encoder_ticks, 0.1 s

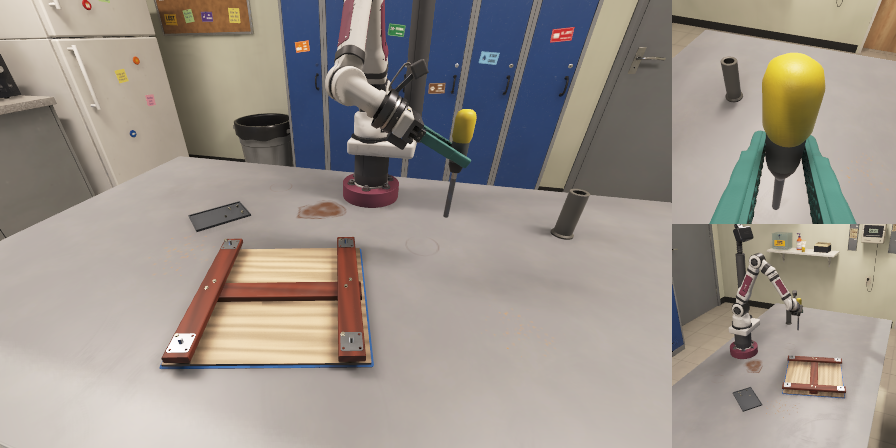R joints -1 18 127 42 83 14, 276 214 236, -13 86 -50, 99 15 0, 29. Camera 867 158 434, -81 -26 -52, -29 96 -2
2036,2248,3491,2529,2993,2208,29

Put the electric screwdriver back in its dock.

1929,2238,3480,2566,2980,2243,0
